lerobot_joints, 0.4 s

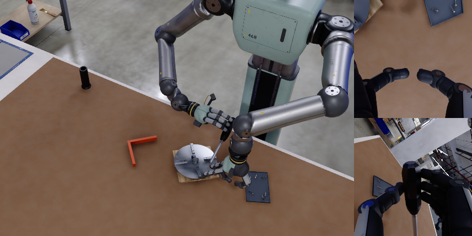R joints -2 45 -32 109 -39 31 46, 364 -26 188, 9 100 0, 43 -4 90, 23, tips 0 -22 145, 23 19 146, 0 19 146, -23 18 147. L joints 89 18 -103 76 -76 2 57, 590 100 161, 1 0 -100, 3 100 0, 11, tips 0 15 129, 23 -98 133, 0 -13 131, -23 -102 129. Torso joints 798. Base. Camera 1499 333 1477, -61 -32 -73, -48 88 2
{"right_j1.pos": -1.6, "right_j2.pos": 45.3, "right_j3.pos": -32.5, "right_j4.pos": 109.1, "right_j5.pos": -39.4, "right_j6.pos": 31.2, "right_j7.pos": 46.4, "right_grip.pos": 18, "right_thumb_x.pos": 0.0, "right_thumb_y.pos": -21.5, "right_thumb_z.pos": 145.1, "right_index_x.pos": 23.0, "right_index_y.pos": 19.3, "right_index_z.pos": 146.1, "right_middle_x.pos": 0.0, "right_middle_y.pos": 18.8, "right_middle_z.pos": 145.9, "right_ring_x.pos": -23.0, "right_ring_y.pos": 18.2, "right_ring_z.pos": 146.7, "left_j1.pos": 88.8, "left_j2.pos": 18.0, "left_j3.pos": -103.4, "left_j4.pos": 75.8, "left_j5.pos": -75.9, "left_j6.pos": 2.0, "left_j7.pos": 56.6, "left_grip.pos": 9, "left_thumb_x.pos": 0.0, "left_thumb_y.pos": 15.2, "left_thumb_z.pos": 128.8, "left_index_x.pos": 23.0, "left_index_y.pos": -98.4, "left_index_z.pos": 132.9, "left_middle_x.pos": 0.0, "left_middle_y.pos": -13.4, "left_middle_z.pos": 130.9, "left_ring_x.pos": -23.0, "left_ring_y.pos": -102.5, "left_ring_z.pos": 129.3, "t1.pos": 798.0, "forward.pos": 0.0, "left.pos": 0.0, "turn_left.pos": 0.0}

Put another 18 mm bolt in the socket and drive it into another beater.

{"right_j1.pos": -8.1, "right_j2.pos": 51.5, "right_j3.pos": -20.0, "right_j4.pos": 115.0, "right_j5.pos": -41.4, "right_j6.pos": 35.3, "right_j7.pos": 77.8, "right_grip.pos": 6, "right_thumb_x.pos": 0.0, "right_thumb_y.pos": 6.4, "right_thumb_z.pos": 132.1, "right_index_x.pos": 23.0, "right_index_y.pos": 5.1, "right_index_z.pos": 141.1, "right_middle_x.pos": 0.0, "right_middle_y.pos": 6.7, "right_middle_z.pos": 141.8, "right_ring_x.pos": -23.0, "right_ring_y.pos": 4.1, "right_ring_z.pos": 141.8, "left_j1.pos": 92.6, "left_j2.pos": 25.1, "left_j3.pos": -111.1, "left_j4.pos": 84.2, "left_j5.pos": -69.8, "left_j6.pos": 4.6, "left_j7.pos": 42.0, "left_grip.pos": 9, "left_thumb_x.pos": 0.0, "left_thumb_y.pos": 15.8, "left_thumb_z.pos": 128.8, "left_index_x.pos": 23.0, "left_index_y.pos": -102.7, "left_index_z.pos": 128.7, "left_middle_x.pos": 0.0, "left_middle_y.pos": -13.6, "left_middle_z.pos": 131.1, "left_ring_x.pos": -23.0, "left_ring_y.pos": -102.0, "left_ring_z.pos": 129.9, "t1.pos": 791.9, "forward.pos": 0.0, "left.pos": 0.1, "turn_left.pos": 0.0}
